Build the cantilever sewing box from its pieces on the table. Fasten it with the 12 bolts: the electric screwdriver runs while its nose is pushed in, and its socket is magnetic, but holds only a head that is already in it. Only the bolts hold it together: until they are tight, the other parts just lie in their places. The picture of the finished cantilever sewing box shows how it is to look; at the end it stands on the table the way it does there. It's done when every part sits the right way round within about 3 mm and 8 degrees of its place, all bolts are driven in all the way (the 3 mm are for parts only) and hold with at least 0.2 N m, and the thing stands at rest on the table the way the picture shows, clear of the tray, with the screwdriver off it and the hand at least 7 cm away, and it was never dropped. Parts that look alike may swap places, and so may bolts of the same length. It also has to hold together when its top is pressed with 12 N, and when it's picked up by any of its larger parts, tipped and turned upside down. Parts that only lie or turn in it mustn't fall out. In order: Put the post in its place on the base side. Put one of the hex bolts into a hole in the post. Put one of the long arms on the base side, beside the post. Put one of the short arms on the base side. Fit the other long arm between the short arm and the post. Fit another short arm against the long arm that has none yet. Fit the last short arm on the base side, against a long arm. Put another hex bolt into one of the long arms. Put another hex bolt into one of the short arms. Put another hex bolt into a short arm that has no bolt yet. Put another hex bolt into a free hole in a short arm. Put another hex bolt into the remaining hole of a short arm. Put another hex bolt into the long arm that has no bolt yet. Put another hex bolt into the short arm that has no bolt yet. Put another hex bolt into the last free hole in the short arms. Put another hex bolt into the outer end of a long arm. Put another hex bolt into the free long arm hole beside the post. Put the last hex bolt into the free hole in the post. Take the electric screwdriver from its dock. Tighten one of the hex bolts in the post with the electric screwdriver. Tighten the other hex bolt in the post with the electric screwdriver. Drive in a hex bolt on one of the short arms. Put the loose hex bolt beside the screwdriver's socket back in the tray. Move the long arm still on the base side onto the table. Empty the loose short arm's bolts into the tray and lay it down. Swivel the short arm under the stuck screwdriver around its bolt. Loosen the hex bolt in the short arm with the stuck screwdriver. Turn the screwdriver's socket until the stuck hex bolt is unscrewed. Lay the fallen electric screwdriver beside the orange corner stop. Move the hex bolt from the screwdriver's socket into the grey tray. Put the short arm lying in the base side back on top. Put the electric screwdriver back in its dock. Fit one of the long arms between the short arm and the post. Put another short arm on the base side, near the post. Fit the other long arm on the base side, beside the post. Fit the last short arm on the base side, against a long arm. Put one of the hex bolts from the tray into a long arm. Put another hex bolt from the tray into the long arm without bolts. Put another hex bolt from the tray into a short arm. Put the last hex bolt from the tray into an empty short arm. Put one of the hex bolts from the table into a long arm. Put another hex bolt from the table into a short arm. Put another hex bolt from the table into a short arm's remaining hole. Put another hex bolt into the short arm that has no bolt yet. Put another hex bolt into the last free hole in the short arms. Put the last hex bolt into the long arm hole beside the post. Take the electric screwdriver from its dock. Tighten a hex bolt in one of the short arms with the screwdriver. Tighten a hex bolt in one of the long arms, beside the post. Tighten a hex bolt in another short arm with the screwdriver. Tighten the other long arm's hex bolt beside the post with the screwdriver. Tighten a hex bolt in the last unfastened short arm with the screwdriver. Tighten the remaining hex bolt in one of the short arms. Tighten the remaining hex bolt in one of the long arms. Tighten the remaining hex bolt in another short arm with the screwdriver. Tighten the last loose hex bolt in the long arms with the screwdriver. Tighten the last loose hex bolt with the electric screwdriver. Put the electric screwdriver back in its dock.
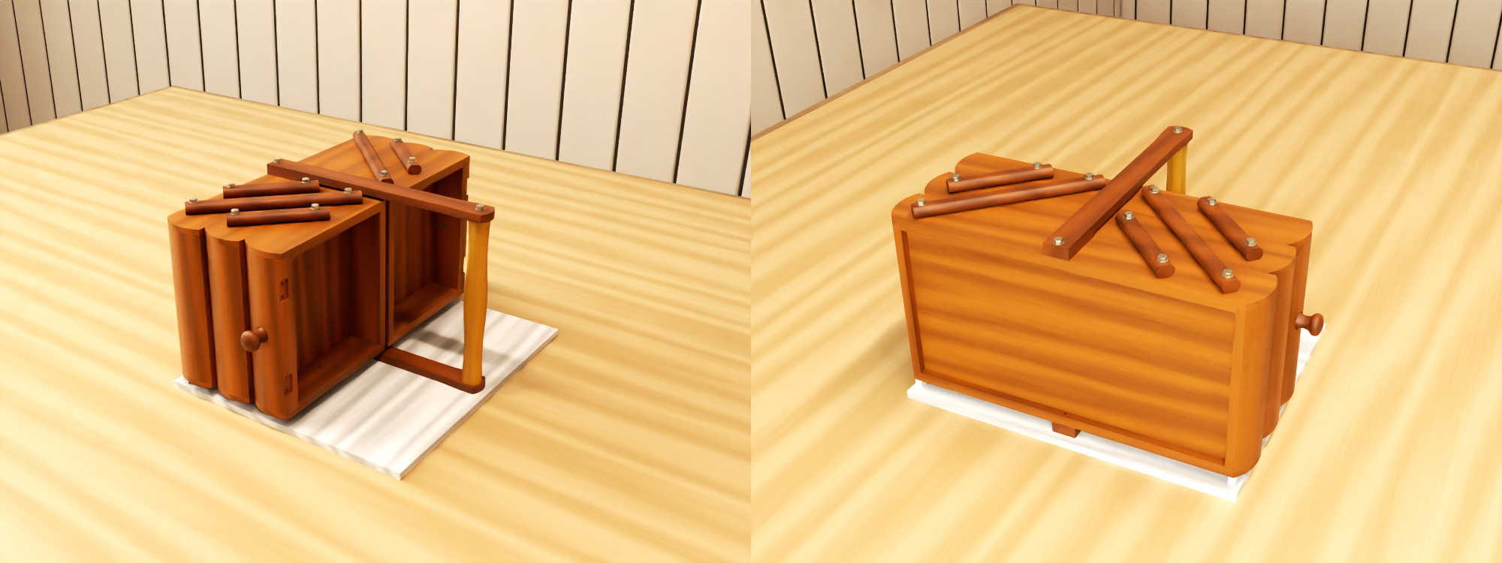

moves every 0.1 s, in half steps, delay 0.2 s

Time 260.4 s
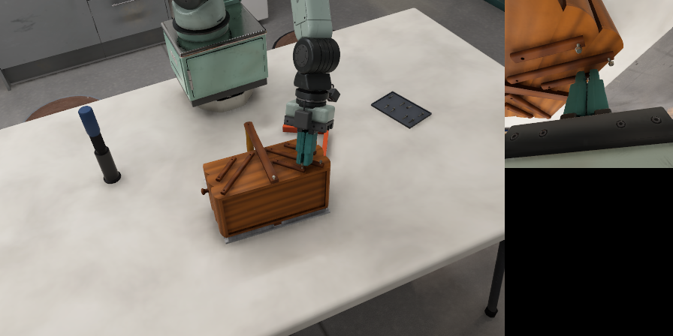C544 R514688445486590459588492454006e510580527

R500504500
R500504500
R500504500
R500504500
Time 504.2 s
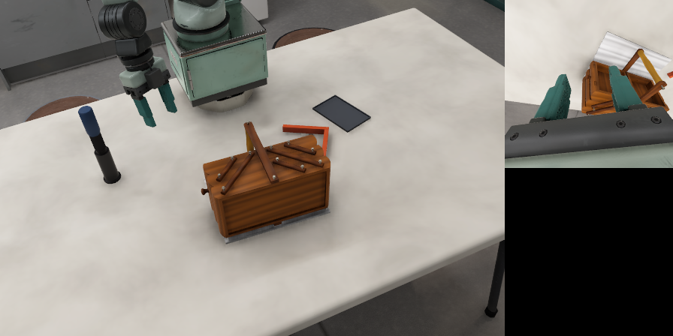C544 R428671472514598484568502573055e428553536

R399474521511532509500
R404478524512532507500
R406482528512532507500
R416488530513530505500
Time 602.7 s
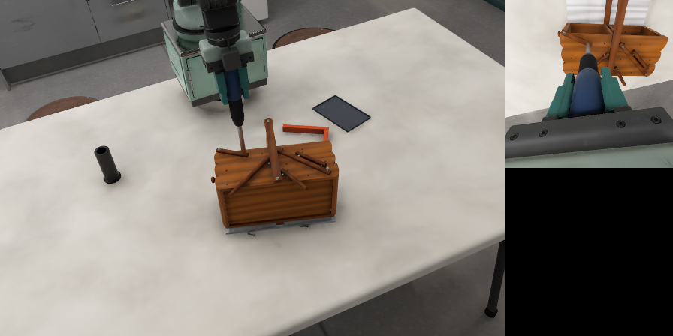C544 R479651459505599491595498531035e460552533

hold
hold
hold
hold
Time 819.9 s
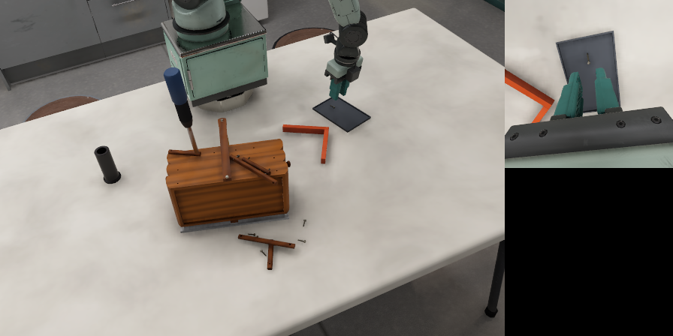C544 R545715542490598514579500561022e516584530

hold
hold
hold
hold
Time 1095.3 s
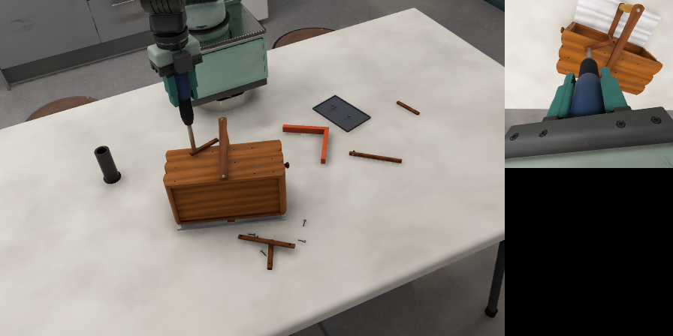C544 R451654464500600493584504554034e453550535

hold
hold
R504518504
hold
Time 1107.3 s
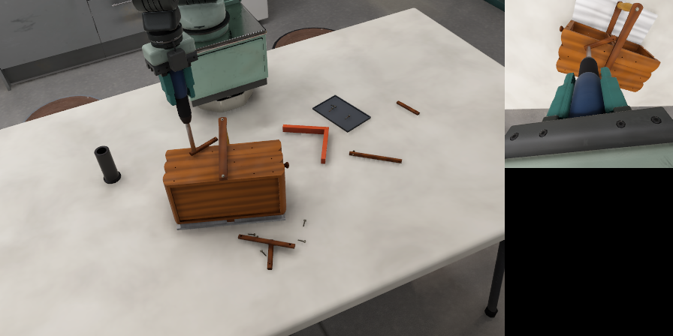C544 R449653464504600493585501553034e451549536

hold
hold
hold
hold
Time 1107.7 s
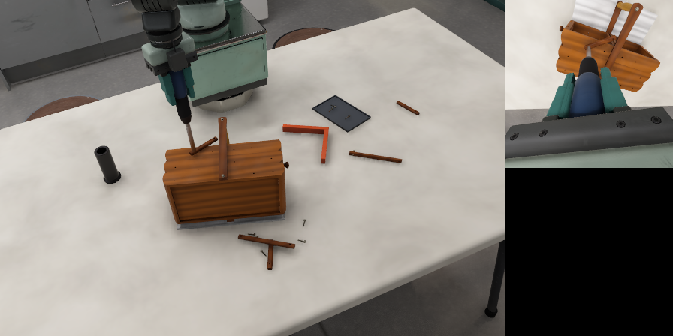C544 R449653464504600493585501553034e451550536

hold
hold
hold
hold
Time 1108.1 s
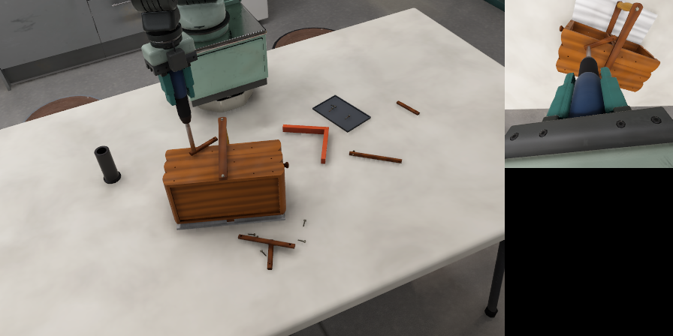C544 R449653464504600493584500554034e451550536

hold
hold
hold
hold
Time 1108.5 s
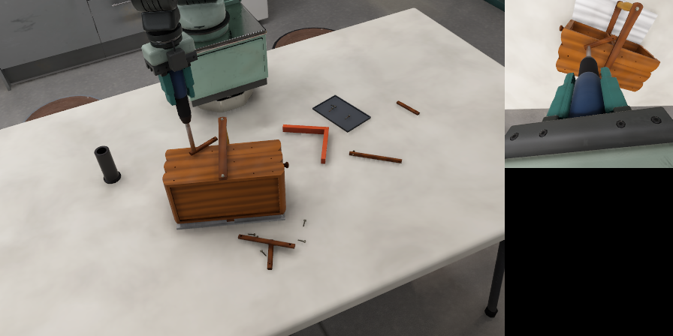C544 R449653464504600493584500553034e451549536

hold
hold
hold
hold
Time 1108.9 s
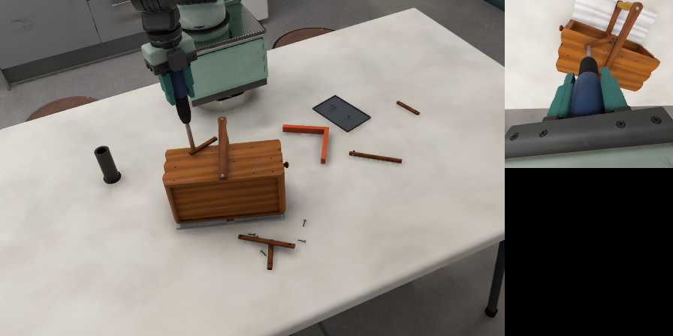C544 R449653464504600493584500554034e451549536

hold
hold
R501496501
hold
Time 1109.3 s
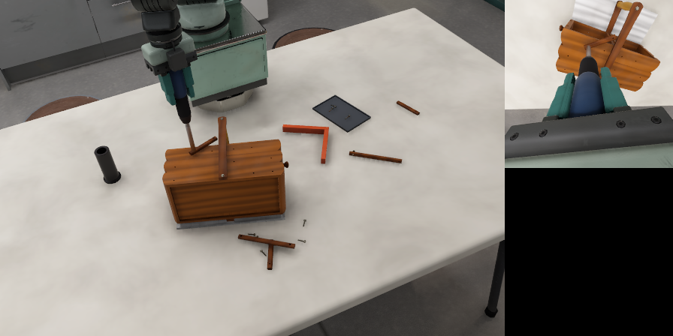C544 R449653464504600493585500553034e451549536

hold
hold
hold
hold
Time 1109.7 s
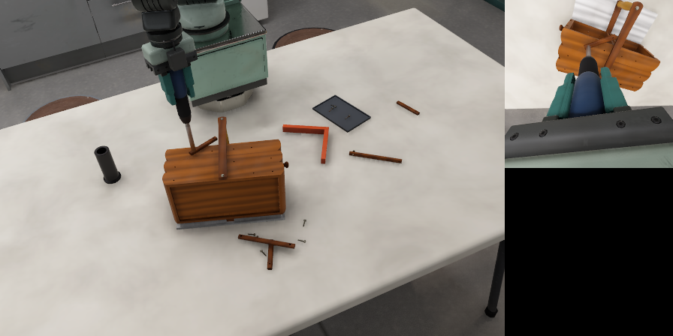C544 R449653464504600492585501553034e451549537

hold
hold
hold
hold
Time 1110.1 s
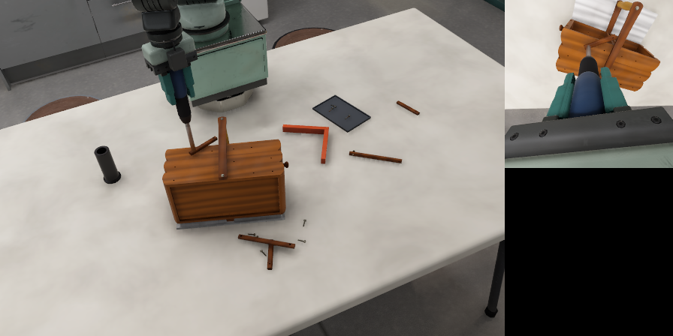C544 R449653464504600492584500554034e450549537

hold
hold
R500498500
R500496500
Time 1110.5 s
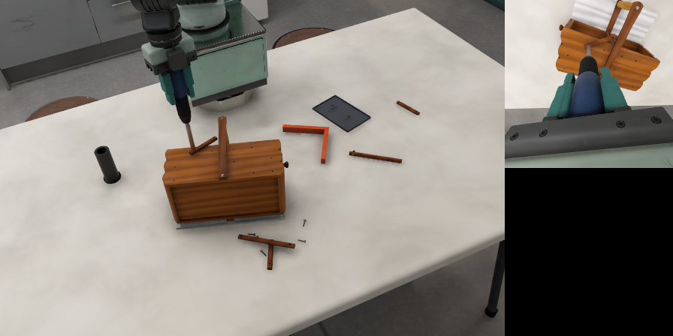C544 R449653464504600493585500553034e451549536

hold
hold
hold
hold
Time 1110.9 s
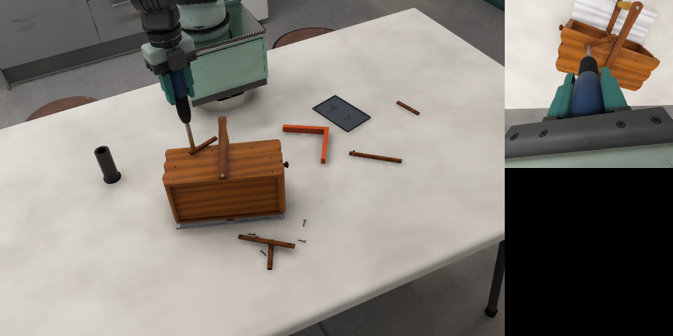C544 R449653464504600493584500553034e451549536

hold
hold
hold
R501496499
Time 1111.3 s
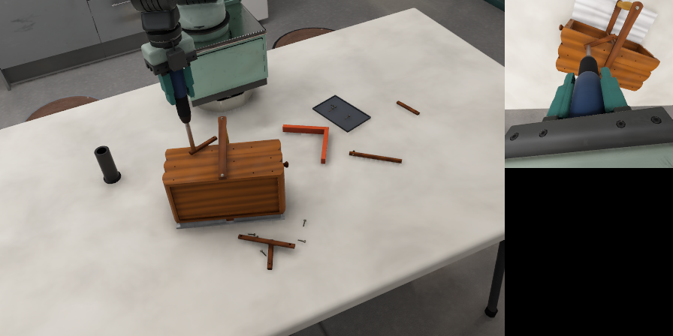C544 R449653464504600493585500553034e451549536

R503496500
hold
hold
hold
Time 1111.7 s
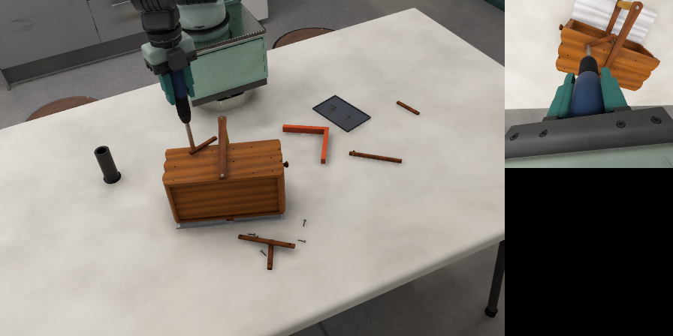C544 R449653464504600493585500553034e451549536

R500494500
hold
hold
hold
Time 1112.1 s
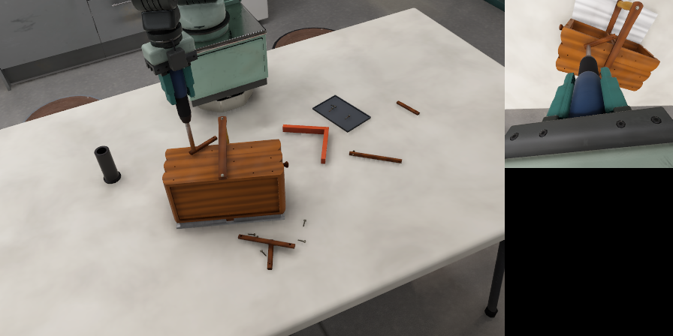C544 R449653464504600493584500554034e450549536

hold
hold
hold
hold
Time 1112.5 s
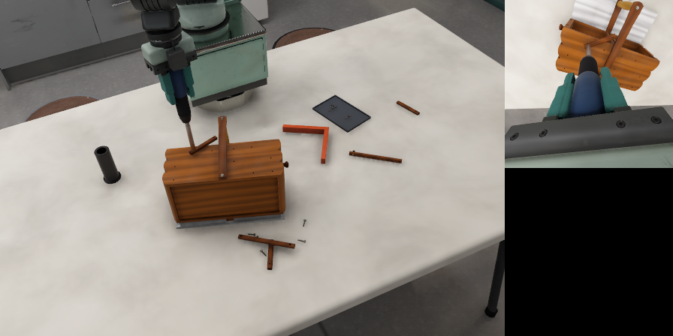C544 R449653464504600493585500553034e450549536

hold
hold
hold
hold
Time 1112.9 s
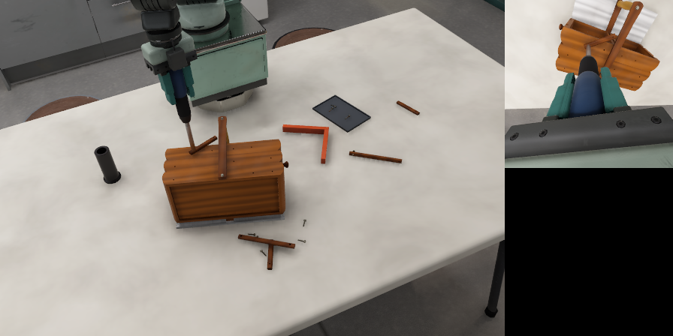C544 R449653464504600493584500553034e450549536

hold
hold
hold
hold
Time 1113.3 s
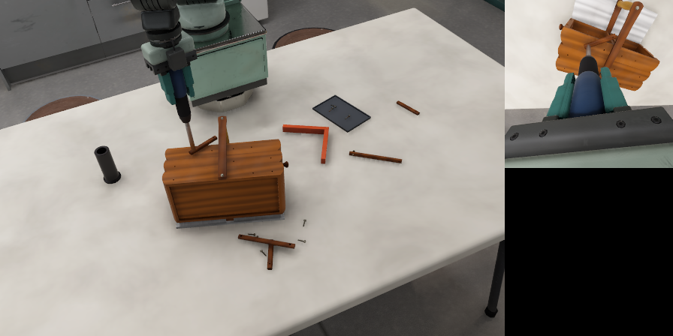C544 R449653464504600493584500553034e450549536

hold
hold
hold
hold
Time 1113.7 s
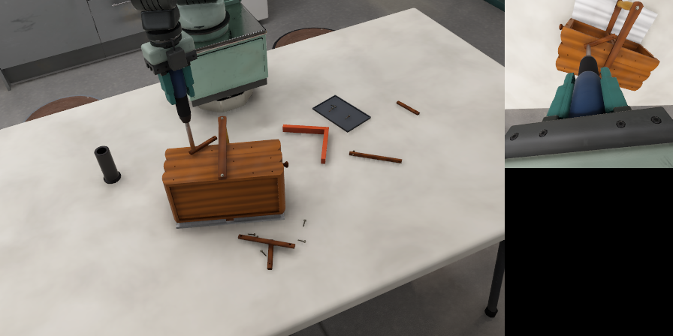C544 R449653464504600493584500554034e450549536

hold
hold
hold
hold
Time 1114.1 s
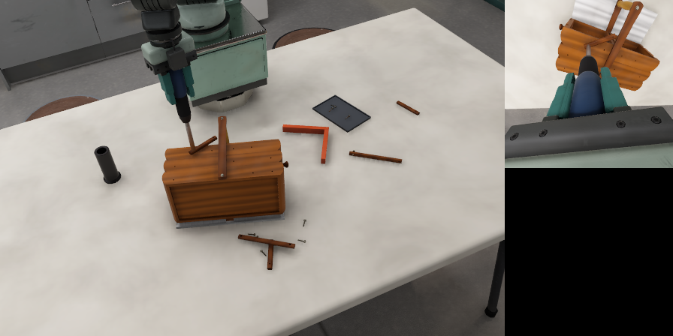C544 R449653464504600493585500553034e451549536

hold
hold
hold
hold
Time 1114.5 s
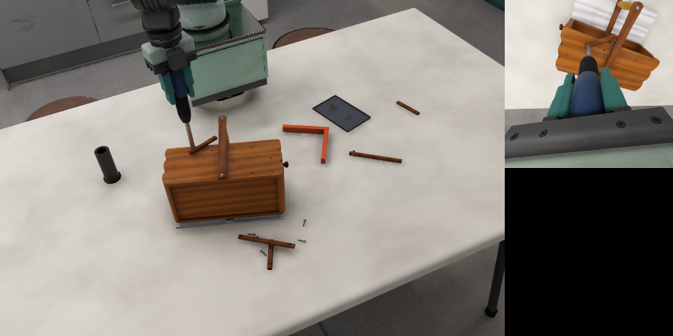C544 R449653464504600493584500553034e450549537

hold
hold
hold
hold
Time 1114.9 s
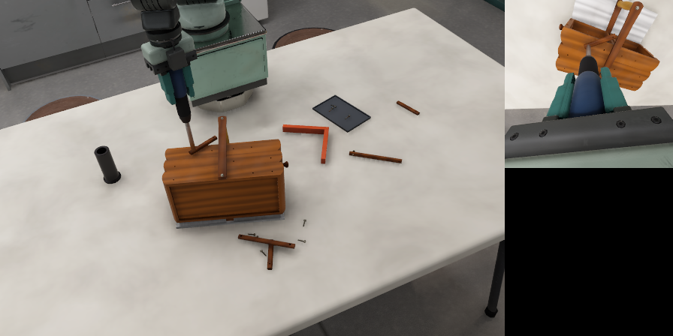C544 R449653464504600493585500553034e451549536

hold
hold
hold
hold
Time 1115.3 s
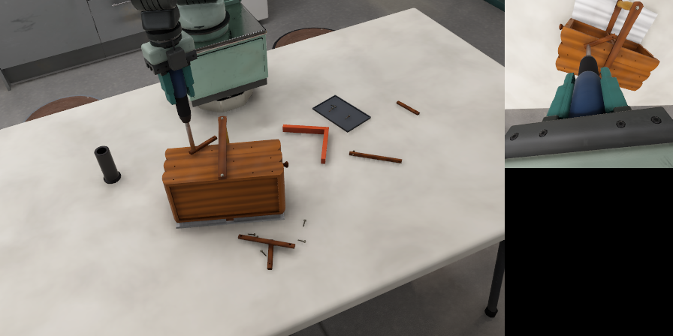C544 R449653464504600493585500553034e450549537

hold
hold
hold
hold
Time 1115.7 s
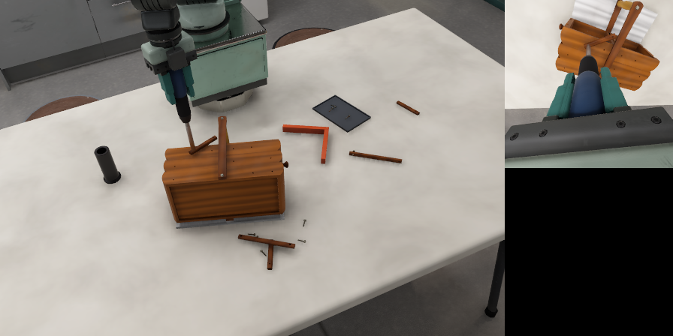C544 R449653464504600493585500553034e451549537

hold
hold
hold
hold
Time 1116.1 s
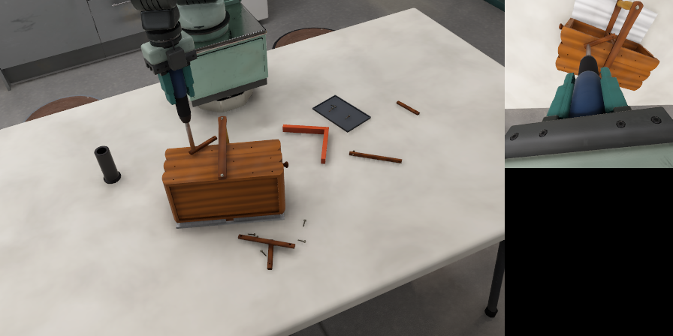C544 R449652464504600492584500553034e450549537

hold
hold
R501494499
hold
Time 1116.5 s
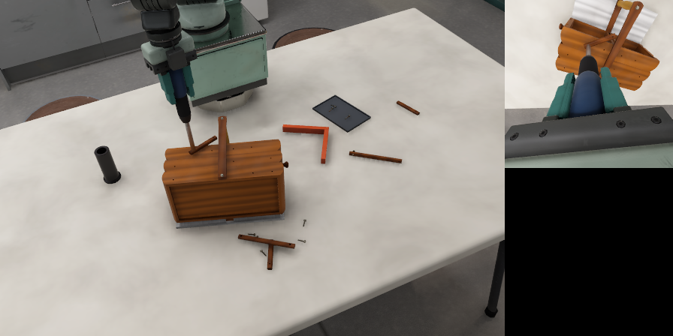C544 R449652464504600493584500553034e450549537

hold
R501494501
hold
hold
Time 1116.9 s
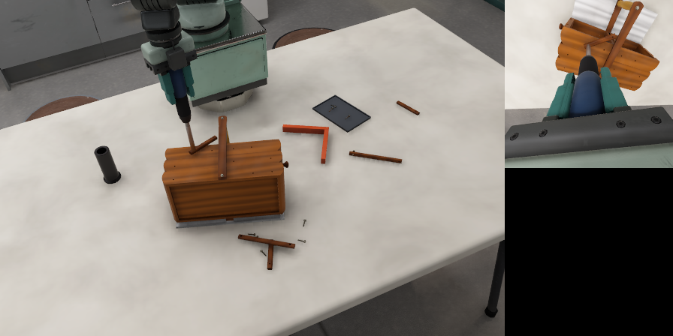C544 R449652464504600493585500553034e451549537

hold
hold
hold
hold
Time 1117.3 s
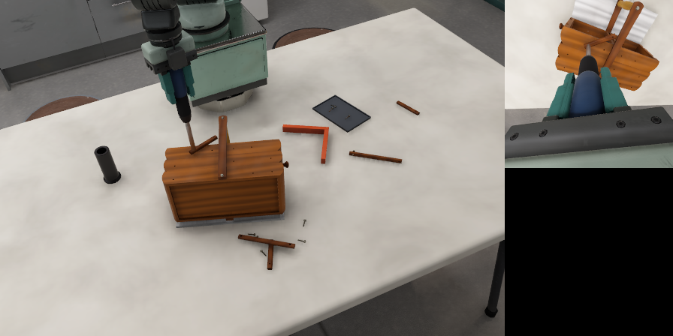C544 R449652464504600493585500553034e451549537

hold
hold
hold
hold
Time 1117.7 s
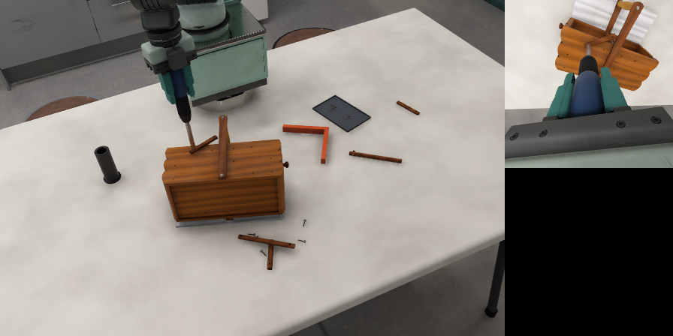C544 R449652464505600493584500554034e450549537

hold
hold
hold
hold
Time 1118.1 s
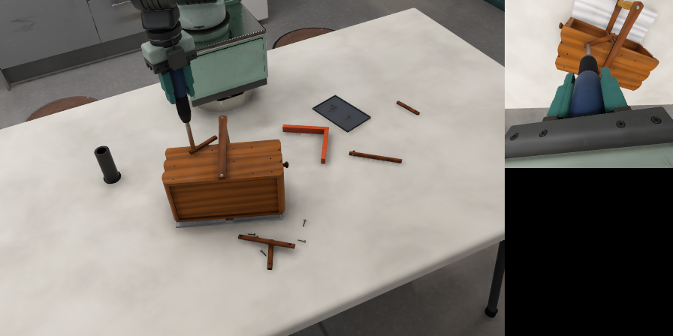C544 R449652464505600492584500553034e451549537

hold
hold
hold
hold
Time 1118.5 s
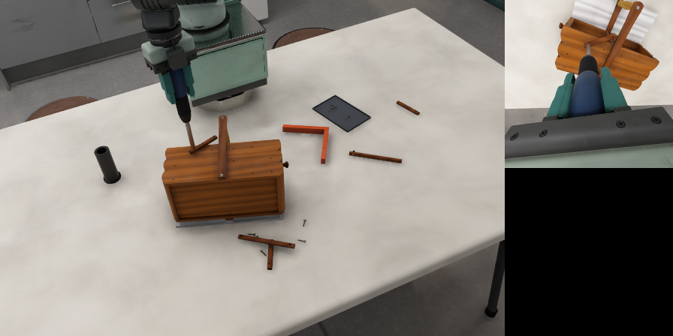C544 R449652464505600493585500553034e450549537

hold
hold
hold
hold
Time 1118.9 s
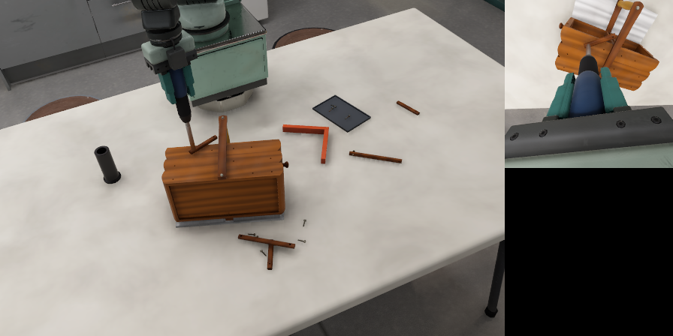C544 R449652464504600493585500553034e451549537

hold
hold
hold
hold
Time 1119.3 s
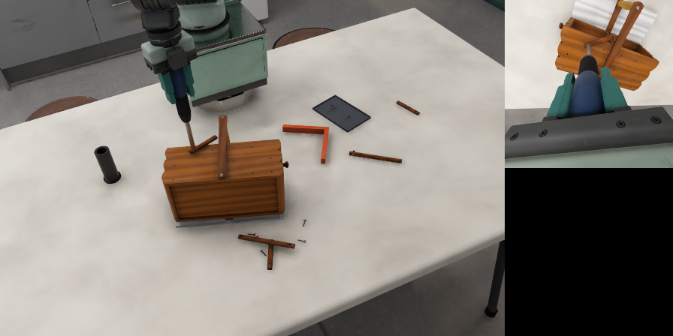C544 R449652464505600493584500554034e450549537

hold
hold
hold
hold
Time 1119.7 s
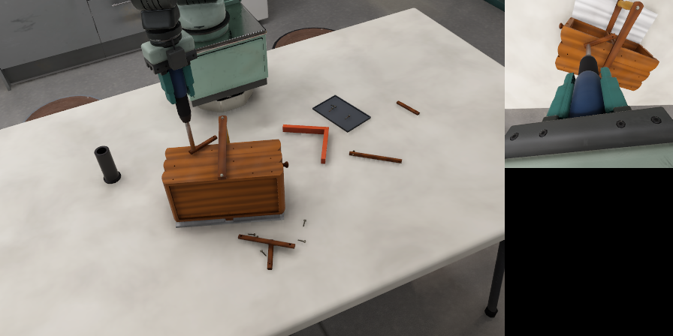C544 R449652464505600493584500553034e450549537

hold
hold
hold
hold
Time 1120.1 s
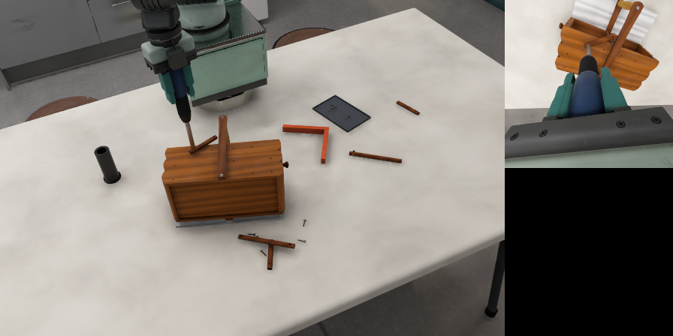C544 R449652464505600493585500553034e450549537

hold
hold
hold
hold
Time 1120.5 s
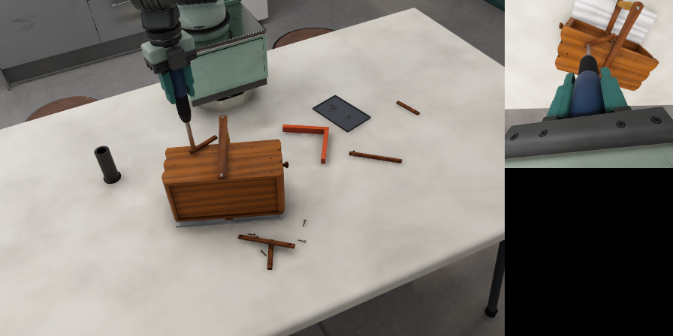C544 R449652464505600493584500554034e450549537

hold
hold
hold
hold
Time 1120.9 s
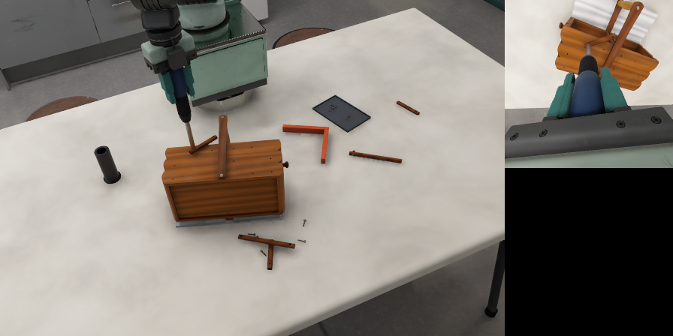C544 R449652464505600493585500553034e450549537

hold
hold
hold
hold
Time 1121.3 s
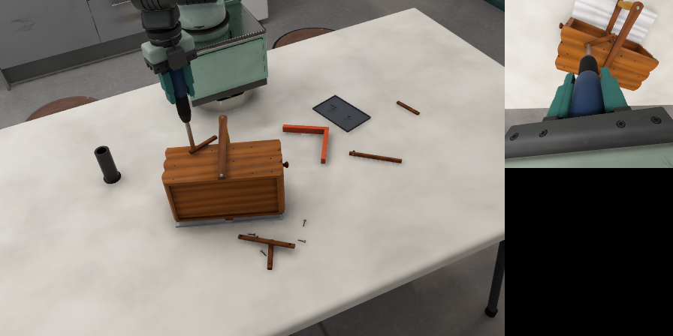C544 R449652464504600493585500553034e451549537

hold
hold
hold
R501494499
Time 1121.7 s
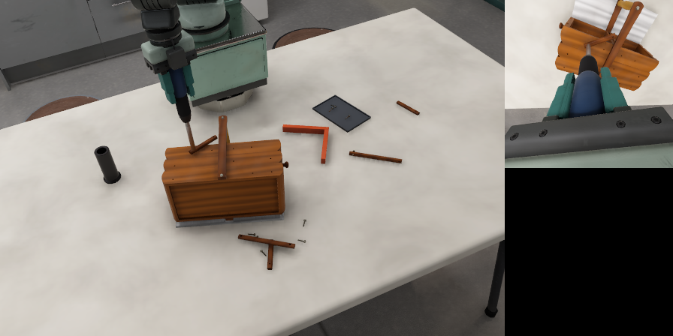C544 R449652464505600493584500554034e450549537

hold
hold
R501494501
hold
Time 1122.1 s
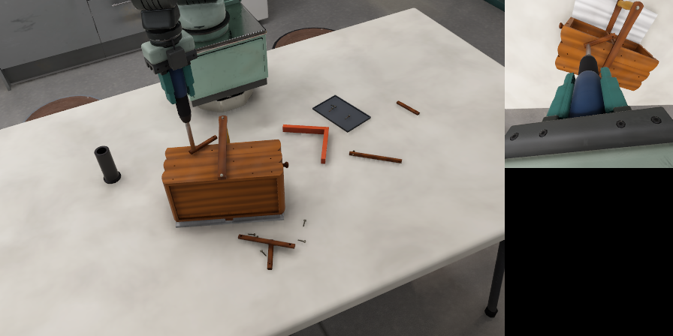C544 R449652464504600493585500553034e451549537

hold
R500496500
R500494500
hold
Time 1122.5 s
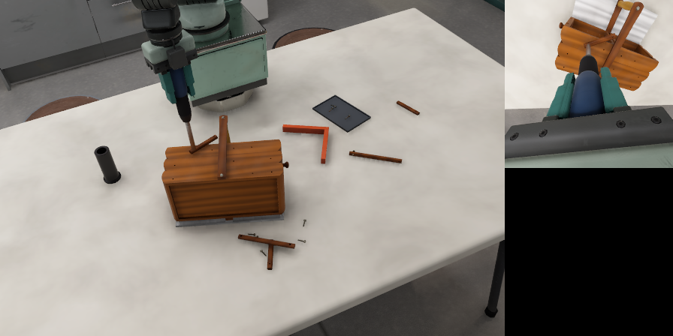C544 R449652464505600493584500554034e450549537

hold
hold
hold
hold
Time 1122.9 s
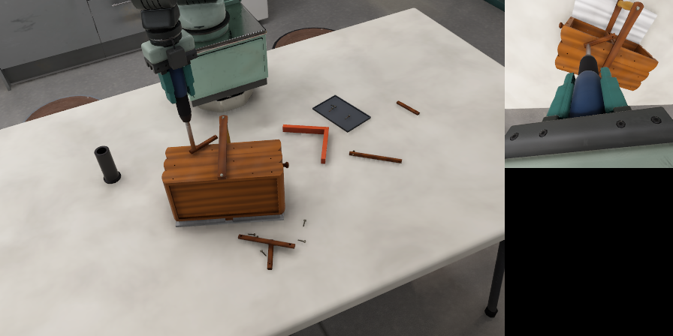C544 R450652464505600493584500554034e451549537

hold
hold
hold
hold
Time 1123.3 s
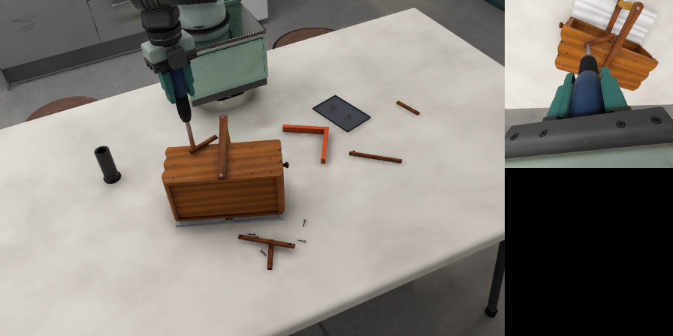C544 R450652464505600493585500553034e451549537

hold
hold
hold
hold
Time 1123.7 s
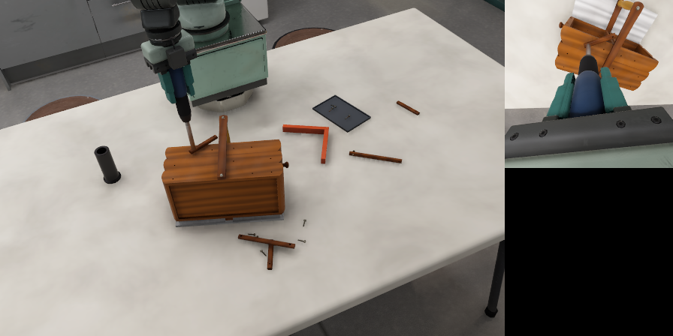C544 R449652464505600493585500553034e451549537

hold
hold
hold
hold
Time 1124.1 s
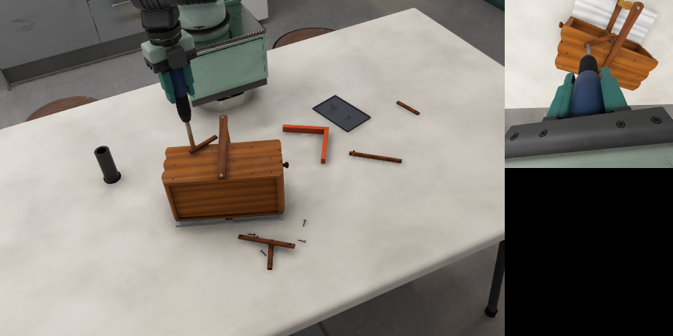C544 R450652464505600493584500553034e450549537

hold
hold
hold
hold
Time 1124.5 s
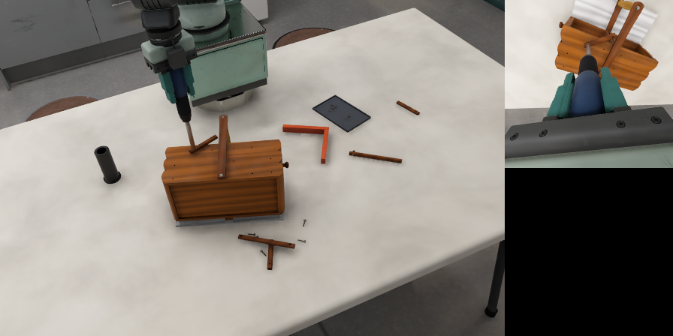C544 R450652464505600493584500553034e450549537

hold
hold
hold
hold
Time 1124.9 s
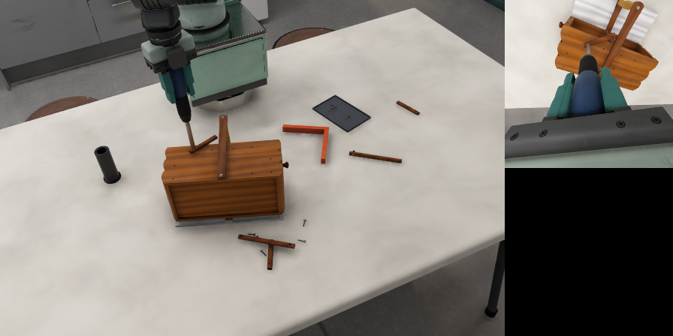C544 R450652464505600493584500554034e450549537

hold
hold
hold
hold
